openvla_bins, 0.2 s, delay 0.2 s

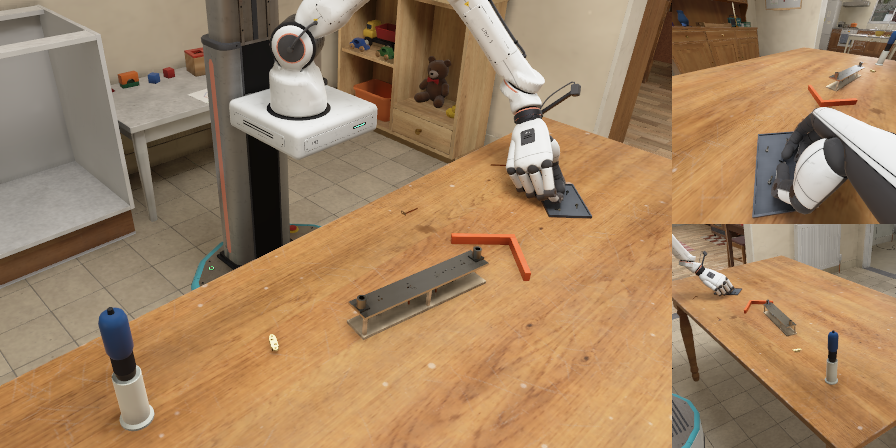R 526 -60 1408, 47 83 30, -44 51 -74, 0, tips 25 51 154, 26 82 156, 9 62 105, -14 57 94, -30 55 84. Base. Camera 717, 1 -84 -55

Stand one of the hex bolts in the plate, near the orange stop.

128 129 128 128 128 128 0 128 128 128 128 128 128 128 128 128 128 128 128 128 128 128 128 128 128
